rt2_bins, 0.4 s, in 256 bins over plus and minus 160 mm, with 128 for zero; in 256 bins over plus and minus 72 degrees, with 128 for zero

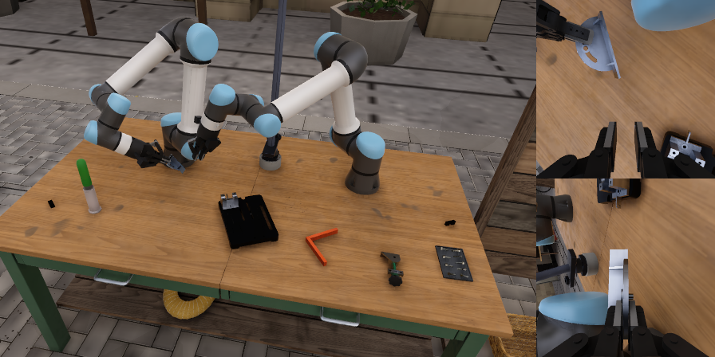R 301 -376 165, -40 71 -58, 30 -50 -82, 4. L 330 -218 233, -4 -37 -93, -66 70 -25, 17. Camera 1505 226 1048, -79 -12 -60, -18 98 3

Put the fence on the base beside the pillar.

0 140 168 136 138 143 96 255 128 123 132 126 126 123 203
